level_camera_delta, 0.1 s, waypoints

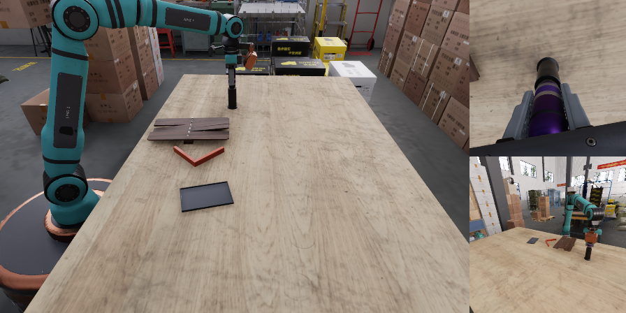R -19 444 1209, 0 100 0, 0 0 100, 33. Base. Camera 572, -1 58 82, 100 1 0

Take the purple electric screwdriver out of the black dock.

R501494500501500499467 B501499500
